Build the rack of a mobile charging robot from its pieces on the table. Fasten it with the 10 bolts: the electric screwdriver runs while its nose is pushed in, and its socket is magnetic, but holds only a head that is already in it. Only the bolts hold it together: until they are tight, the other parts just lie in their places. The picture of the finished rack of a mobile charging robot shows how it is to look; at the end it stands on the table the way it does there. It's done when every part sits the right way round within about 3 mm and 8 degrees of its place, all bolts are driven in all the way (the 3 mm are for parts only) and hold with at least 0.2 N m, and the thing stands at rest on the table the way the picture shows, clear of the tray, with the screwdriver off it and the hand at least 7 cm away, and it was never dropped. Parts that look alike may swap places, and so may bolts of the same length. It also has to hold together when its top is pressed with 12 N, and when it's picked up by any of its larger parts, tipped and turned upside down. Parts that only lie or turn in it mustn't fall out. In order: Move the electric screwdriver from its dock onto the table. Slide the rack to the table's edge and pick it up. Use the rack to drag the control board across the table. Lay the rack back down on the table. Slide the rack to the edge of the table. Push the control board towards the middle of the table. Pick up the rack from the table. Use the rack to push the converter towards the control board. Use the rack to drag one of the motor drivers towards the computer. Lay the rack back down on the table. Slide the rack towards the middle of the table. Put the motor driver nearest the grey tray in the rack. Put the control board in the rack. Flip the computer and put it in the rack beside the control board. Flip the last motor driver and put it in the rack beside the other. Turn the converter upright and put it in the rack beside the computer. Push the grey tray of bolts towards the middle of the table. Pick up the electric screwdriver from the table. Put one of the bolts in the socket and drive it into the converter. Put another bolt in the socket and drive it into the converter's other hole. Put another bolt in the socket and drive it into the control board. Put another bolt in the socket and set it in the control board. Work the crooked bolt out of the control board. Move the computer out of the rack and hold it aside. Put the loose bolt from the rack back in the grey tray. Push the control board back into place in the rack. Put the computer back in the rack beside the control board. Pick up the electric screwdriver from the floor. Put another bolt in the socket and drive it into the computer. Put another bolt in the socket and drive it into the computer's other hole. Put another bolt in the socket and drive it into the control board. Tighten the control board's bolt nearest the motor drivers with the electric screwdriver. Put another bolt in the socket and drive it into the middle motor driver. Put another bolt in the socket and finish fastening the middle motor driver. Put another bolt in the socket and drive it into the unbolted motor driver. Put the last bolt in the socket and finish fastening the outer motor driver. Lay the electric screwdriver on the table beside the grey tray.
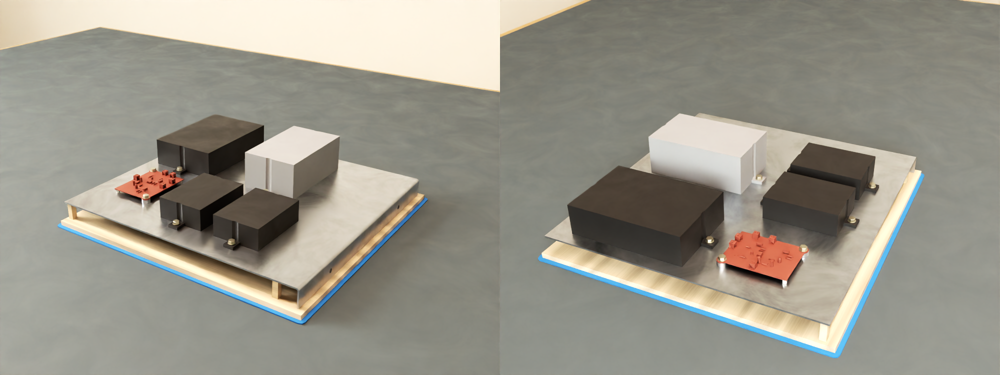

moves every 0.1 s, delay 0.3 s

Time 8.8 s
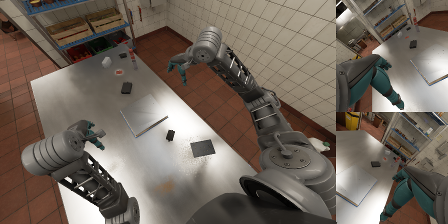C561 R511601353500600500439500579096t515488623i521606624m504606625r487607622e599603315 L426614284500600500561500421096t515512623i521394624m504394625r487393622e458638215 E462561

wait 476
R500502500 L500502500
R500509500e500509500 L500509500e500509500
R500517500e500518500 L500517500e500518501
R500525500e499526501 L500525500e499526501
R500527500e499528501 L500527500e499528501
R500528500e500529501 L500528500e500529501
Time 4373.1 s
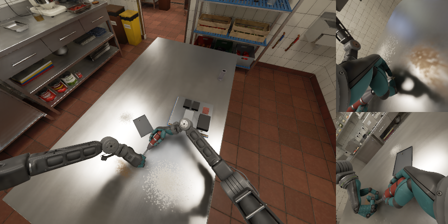C558 R478666302439530426436537568027t515523624i524564625m507566626r490543556e572638245 L460677280524594525425502566004t518467607i518439608m506456574r490460566e370584245 E500558

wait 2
R501498501t504531490 Lt500499500
R505493507 Lt500498499i500503499
R510486513m498484493 Lt500496498i501505498m500500497r500500497
R513479516502501498500 L500500501t500495497i501506497
R515473516504501496500 L500498501t501495498i501505498m500500497r500500497
R517467518506501493500t503530490 L500489500m500500497r500500497e498492500
R521465522508502490500 L500479501500499500500t500503502i499496502m500500502r500500503
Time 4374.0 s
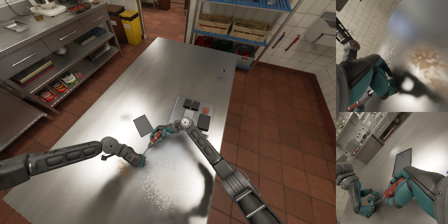C558 R480664304439530426436537568027t515523624i524564625m506566626r490543556e572637247 L460677280524594525425502566001t518465606i518441607m506457573r490460565e370584245 E500558

R524469526511503488500 L499479509498494501500m500499503r500500504
R527476528512503487500 L497486515496488502500t499504502i499496502
R528480528512503487500 L496494519495484502500m500500502
R527478529512504486500 L495497521496482502500
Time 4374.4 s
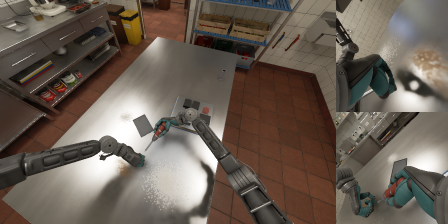C558 R487651312441541431441537572027t515523624i523565625m505566625r490543556e578632252 L460673280524594525425502566000t518461604i519445606m506457569r490460562e369581245 E500558

R526476529512504486500 L495499522496482502500m500500502
R525475528512503486500t502530490e514476516 L495500521495482503500m500500501
R525475527512503486500 L495501522495481503500
R524475527513503486500 L495500522495481502500
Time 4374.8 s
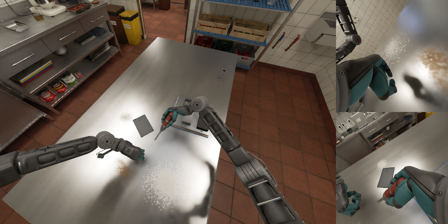C558 R498643324448563442452534581027t515523624i523565625m505566625r490543556e585624258 L458669287516596524413503549001t518465606i518441608m506456573r490460566e368579244 E500558

R522477526513504486500 L495500521495482501500e503495506
R521479526512504487500 L495500522495482500500
R521481526512503486500 L495500522495482500500
R522484527512503486500 L495501522495481500500
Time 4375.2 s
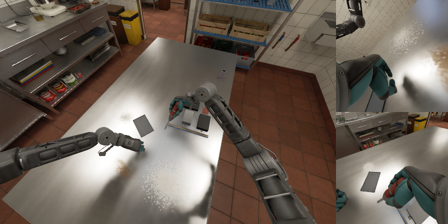C558 R509634336460581458462528588027t515523624i523565625m505566625r490543556e590615265 L455670295507598519403502524002t517465606i518440608m506456574r490460566e369578246 E500558

R521486526513504486500 L495500521495481500500
R520490525513504486500t502530490 L494500521495482500500
R518493524512503486500 L494500522495482500500e505494509
R517499523511503487500 L495500522495482499500
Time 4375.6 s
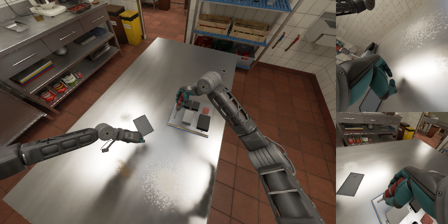C558 R518627347476594475471518594027t515523624i523565625m505566625r490543556e591607269 L453670304503599513400503498002t517465606i518440608m506456574r490460566e371577249 E500558

R516505521509502491500 L495500522495482498500
R514510518506501494500 L494500521495482498500
R511515514503501497500t501530490 L495500521495481497500
R508515511502501498500 L495499522496481497500e506493508
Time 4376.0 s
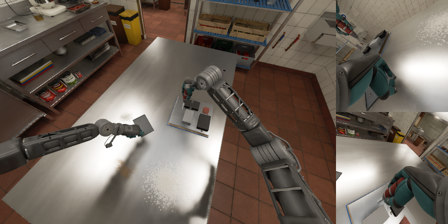C558 R529625357493599492479507598027t515523624i523565625m505566625r490543556e593603271 L453670313501600506404502473002t517465606i518440608m506456574r490460566e374576253 E500558

R505510506 L493500522496482497500
L493500523496482498500
L494501524496482497500
L495499524497482497500e506500507
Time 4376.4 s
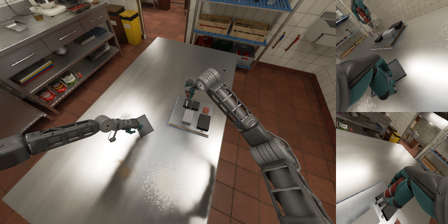C558 R534631364499600498481502598027t515523624i523564625m505566625r490543556e593604271 L451670321504600499415503448002t517465606i518440608m506456574r490460566e376574256 E500558

L494500521497482496500
L495499519497481495500e504501504
Rm501484494 L496500519497481495500e504502504
L496501519497482495500e504505503
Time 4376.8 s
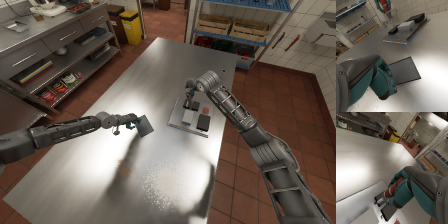C558 R533632365500600498480502598027t515523624i523564625m505566625r490543556e592604271 L447670330509599495432502427002t517465606i518440608m506456574r490460566e378573258 E500558

L495501520498482496500e503509502
L494499519498483496500
L496501516498486497500
L497499511499490497500
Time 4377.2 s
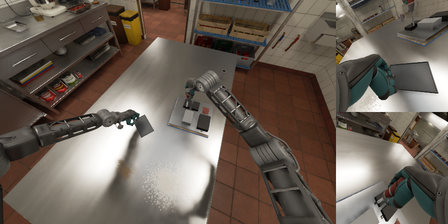C558 R533632365500600498480502598027t515523624i523564625m506566626r490543556e592604271 L445670338518598494453503412002t517465606i518440608m506456574r490460566e379575260 E500558

hold
L499500502500498500500
hold
hold
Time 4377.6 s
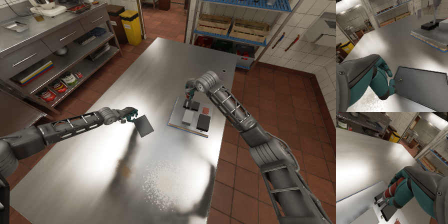C558 R533632365500600498480502598027t515523624i524564625m506566626r490543556e592604271 L444671344524597495472502404002t517465606i518440608m506456574r490460566e380577261 E500558

hold
hold
hold
hold
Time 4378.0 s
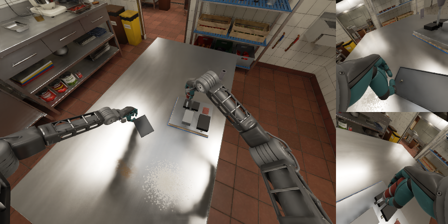C558 R532632365500600498480502598027t515523624i524564625m506566626r490543556e592604271 L443671345524597495473502404002t517465606i518440608m506456574r490460566e380578261 E500558

hold
hold
hold
hold
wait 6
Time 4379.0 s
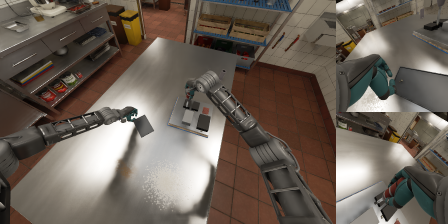C558 R532633365500600498480502598027t515523624i524564625m506566626r490543556e592604271 L443671345524597495473502404002t517465606i518440608m506456574r490460566e380578261 E500558

hold
Rt502530490
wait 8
Rm500484493
hold
hold
hold
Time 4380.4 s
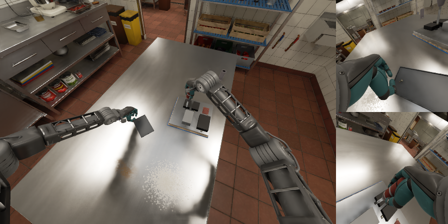C558 R532633365500600498480502598027t515523624i524564625m506566626r490543556e592604271 L443671345524597495473502404002t517465606i518440608m506456574r490460566e380578261 E500558

hold
hold
hold
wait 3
Rt503530490
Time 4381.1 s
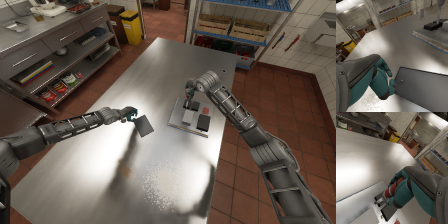C558 R532633365500600498480502598027t515523624i524564625m507566626r490543556e592604271 L443671345524597495473502404002t517465606i518440608m506456574r490460566e380578261 E500558

hold
hold
hold
hold
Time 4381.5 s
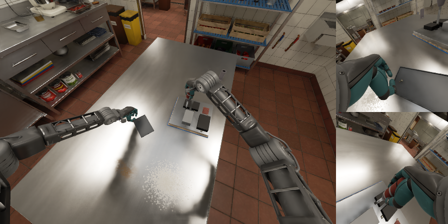C558 R532633365500600498480502598027t515523624i524564625m507566626r490543556e592604271 L443671345524597495473502404002t517465606i518440608m506456574r490460566e380578261 E500558

hold
hold
hold
hold
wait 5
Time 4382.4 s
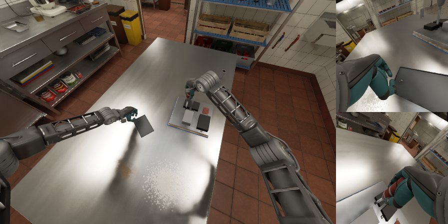C558 R532633365500600498480502598027t515523624i524564625m507566626r490543556e592604271 L443671345524597495473502404002t517465606i518440608m506456574r490460566e380578261 E500558

hold
hold
hold
hold
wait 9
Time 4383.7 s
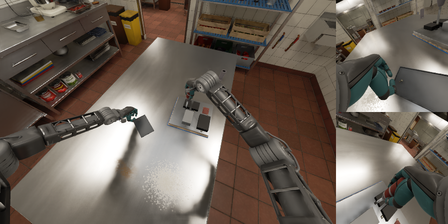C558 R532633365500600498480502598027t515523624i524564625m507566626r490543556e592604271 L443671345524597495473502404002t517465606i518440608m506456574r490460566e380578261 E500558

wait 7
Rm498484493
hold
hold
hold
hold
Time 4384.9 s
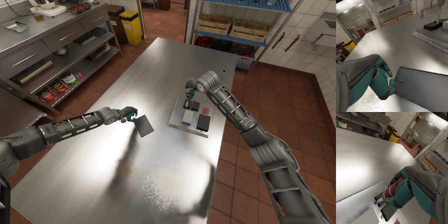C558 R532633365500600498480502598027t515523624i524564625m506566626r490543556e592604271 L443671345524597495473502404002t517465606i518440608m506456574r490460566e380578261 E500558

hold
hold
Rt502530490
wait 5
Rt501530490
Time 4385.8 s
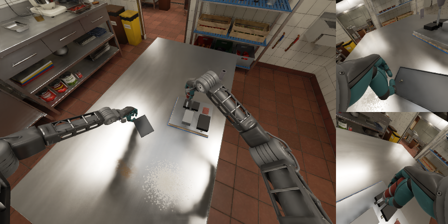C558 R532633365500600498480502598027t515523624i523564625m505566626r490543556e592604271 L443671345524597495473502404002t517465606i518440608m506456574r490460566e380578261 E500558

hold
hold
hold
hold
hold
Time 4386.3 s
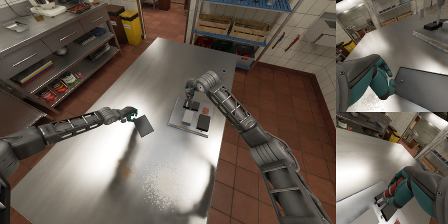C558 R532633365500600498480502598027t515523624i523564625m505566626r490543556e592604271 L443671345524597495473502404002t517465606i518440608m506456574r490460566e380578261 E500558

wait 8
Rt501530490
hold
Rm501484493
hold
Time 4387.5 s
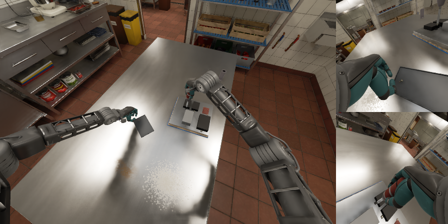C558 R532633365500600498480502598027t515523624i523564625m505566626r490543556e592604271 L443671345524597495473502404002t517465606i518440608m506456574r490460566e380578261 E500558

hold
hold
hold
hold
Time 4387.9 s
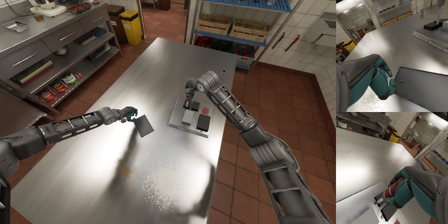C558 R532633365500600498480502598027t515523624i524564625m507566626r490543556e592604271 L443671345524597495473502404002t517465606i518440608m506456574r490460566e380578261 E500558

hold
hold
hold
hold
Rt502530490
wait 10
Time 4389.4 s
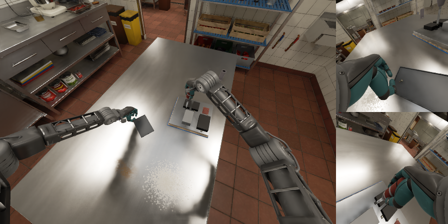C558 R532633365500600498480502598027t515523624i524564625m507566626r490543556e592604271 L443671345524597495473502404002t517465606i518440608m506456574r490460566e380578261 E500558

hold
Rt503530490
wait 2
R500500500
R500503500
R499507499500500501500
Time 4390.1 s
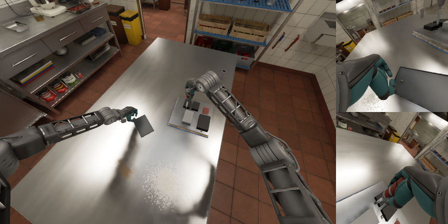C558 R532633365500600498480502598027t515523624i524564625m507566626r490543556e592604271 L443671345524597495473502404002t517465606i518440608m506456574r490460566e380578261 E500558

R500508500
R500507501
R501503502
hold
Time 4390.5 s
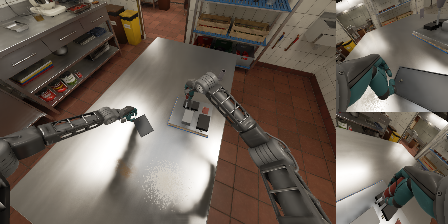C558 R532635364499600498480502598027t515523624i524564625m507566626r490543556e592605271 L443671345524597495473502404002t517465606i518440608m506456574r490460566e380578261 E500558

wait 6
R500501501
R500502501
R500503501
hold
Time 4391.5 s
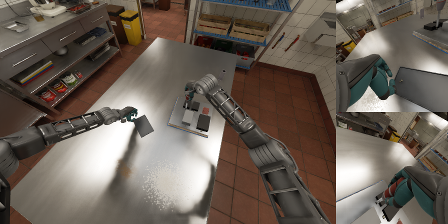C558 R532636365499600498480502598027t515523624i524564625m507566626r490543556e592605270 L443671345524597495473502404002t517465606i518440608m506456574r490460566e380578261 E500558

R500501500
hold
hold
hold
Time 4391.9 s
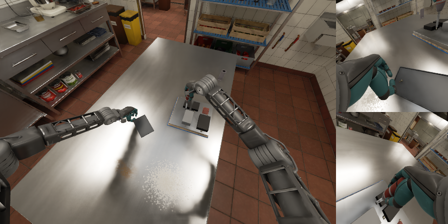C558 R532637365499600498480502598027t516523624i524564625m507566626r490543556e591606270 L443671345524597495473502404002t517465606i518440608m506456574r490460566e380578261 E500558

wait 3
R500500500
R500498500
hold
R500498501t502530490
R501498501
hold
R501498500
R500498499
R499499499
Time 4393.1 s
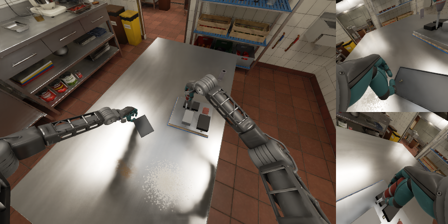C558 R533637365499600498480502598027t515523624i524564625m507566626r490543556e591606270 L443671345524597495473502404002t517465606i518440608m506456574r490460566e380578261 E500558

R498499499
R498499500
R499499501
R500499502
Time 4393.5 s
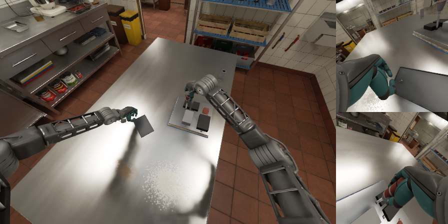C558 R533637365499600498480502598027t515523624i524564625m507566626r490543556e592606270 L443671345524597495473502404002t517465606i518440608m506456574r490460566e380578261 E500558

R500499503
R501499502
hold
R502499500
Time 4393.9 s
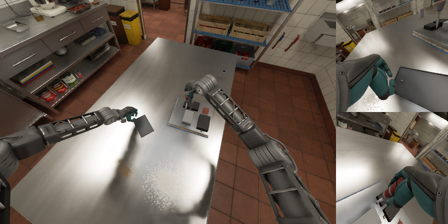C558 R532637365499600498480502598027t515523624i524564625m507566626r490543556e591606270 L443671345524597495473502404002t517465606i518440608m506456574r490460566e380578261 E500558

hold
R501499499
hold
R499499499
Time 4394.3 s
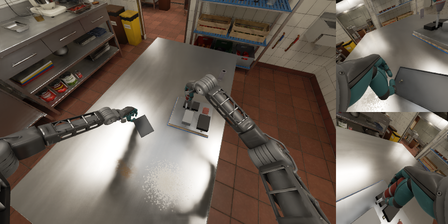C558 R533637365499600498480502598027t515523624i524564625m507566626r490543556e591606270 L443671345524597495473502404002t517465606i518440608m506456574r490460566e380578261 E500558

hold
hold
R499499501
hold
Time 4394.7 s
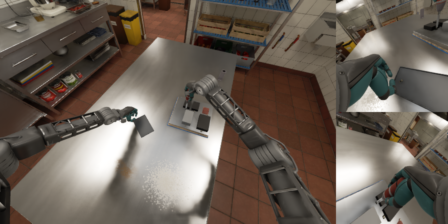C558 R533637365499600498480501598027t515523624i524564625m507566626r490543556e592606270 L443671345524597495473502404002t517465606i518440608m506456574r490460566e380578261 E500558

R499499502
R500499501
R501499501
hold
R501499500
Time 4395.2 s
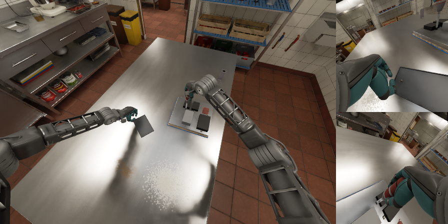C558 R532637365499600498480502598027t515523624i524564625m507566626r490543556e591606270 L443671345524597495473502404002t517465606i518440608m506456574r490460566e380578261 E500558

R501499499
R500499498
R499499499
hold
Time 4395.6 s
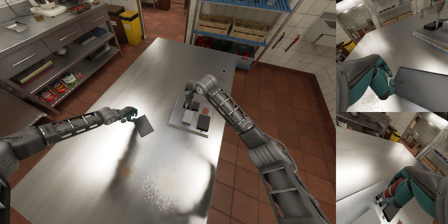C558 R533637365499600498480502598027t515523624i524564625m507566626r490543556e591606270 L443671345524597495473502404002t517465606i518440608m506456574r490460566e380578261 E500558

R499499501
R499499501
R499499501
R499499501
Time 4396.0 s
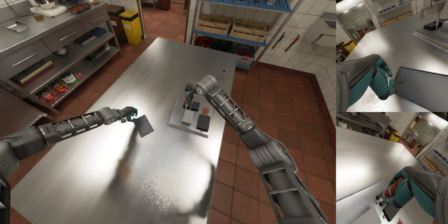C558 R532637365499600498480501598027t515523624i524564625m507566626r490543556e592606270 L443671345524597495473502404002t517465606i518440608m506456574r490460566e380578261 E500558

R500499501
R501499501
hold
R500499500
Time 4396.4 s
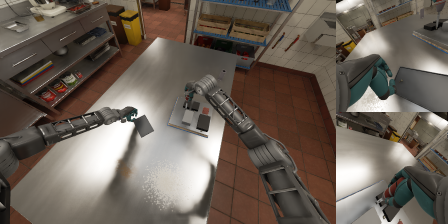C558 R532637365499600498480502598027t515523624i524564625m507566626r490543556e591606270 L443671345524597495473502404002t517465606i518440608m506456574r490460566e380578261 E500558

hold
hold
R500499500
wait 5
R500500500
R500501500
R500501500
hold
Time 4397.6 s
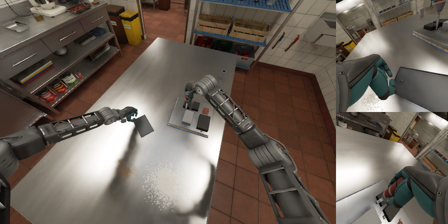C558 R532638365499600498480502598027t515523624i524564625m507566626r490543556e591606270 L443671345524597495473502404002t517465606i518440608m506456574r490460566e380578261 E500558

R500500500
hold
hold
hold
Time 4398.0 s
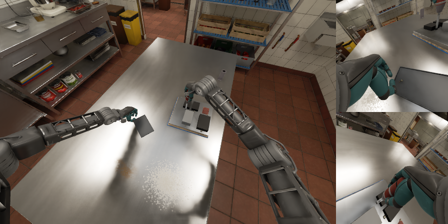C558 R532638365499600498480501598027t515523624i524564625m507566626r490543556e591606270 L443671345524597495473502404002t517465606i518440608m506456574r490460566e380578261 E500558

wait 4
R500499501
R500502501
R500503500
R500504500
R500505500
R500505499
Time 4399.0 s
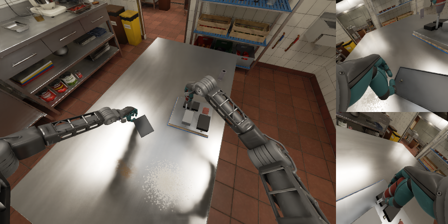C558 R532639365499600498480501598027t515523624i524564625m507566626r490543556e591606270 L443671345524597495473502404002t517465606i518440608m506456574r490460566e380578261 E500558

R500505499
hold
R500506499
hold
